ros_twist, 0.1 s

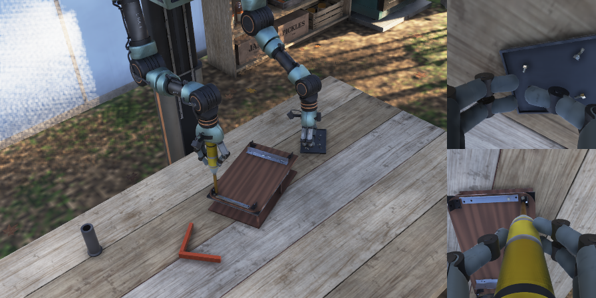R 464 -256 977, -1 1 -100, -93 -36 0, 24, tips 0 -20 144, 12 20 146, -12 21 146. L 461 190 789, 16 -9 -98, -45 88 -15, 6, tips 0 12 129, 12 -11 131, -12 -11 130. Base. Camera 1488 -938 2012, -63 45 -63, 63 77 -8

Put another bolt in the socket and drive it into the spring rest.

right_twist: {linear: {x: -0.001, y: 0.001, z: 0.014}, angular: {x: 0.00, y: 0.00, z: 0.00}}
right_gripper: {position: 0.009}
right_thumb: {thumb_x: 0.000, thumb_y: 0.000, thumb_z: 0.000}
right_index: {index_x: 0.000, index_y: 0.000, index_z: 0.000}
right_middle: {middle_x: 0.000, middle_y: 0.000, middle_z: 0.000}
left_twist: {linear: {x: 0.000, y: 0.000, z: 0.000}, angular: {x: 0.00, y: 0.00, z: 0.00}}
left_gripper: {position: 0.007}
left_thumb: {thumb_x: 0.000, thumb_y: 0.000, thumb_z: 0.000}
left_index: {index_x: 0.000, index_y: 0.000, index_z: 0.000}
left_middle: {middle_x: 0.000, middle_y: 0.000, middle_z: 0.000}
cmd_vel: {linear: {x: 0.000, y: 0.000}, angular: {z: 0.00}}
